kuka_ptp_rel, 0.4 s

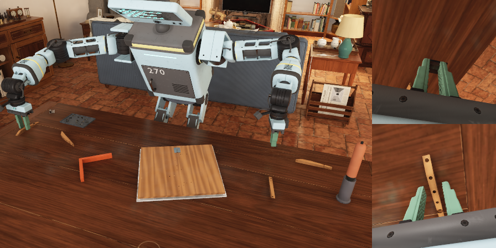R joints 119 60 -106 62 -83 74 2, 564 -547 23, 1 0 -100, -1 -100 0, 30. L joints 59 103 -49 103 -83 68 -72, 353 592 65, 0 0 -100, -97 -24 0, 17. Torso joints 356. Base. Camera 1526 624 784, -82 -29 -50, -34 94 1

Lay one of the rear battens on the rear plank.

R: PTP_REL {A1 -0.95, A2 -0.98, A3 -0.51, A4 -1.44, A5 0.52, A6 -0.67, A7 -0.51}
L: PTP_REL {A1 -0.12, A2 -0.19, A3 -0.12, A4 -0.10, A5 -0.16, A6 -0.11, A7 0.04}
L: GRIP(0.0)
SET_torso({t1 1.7})
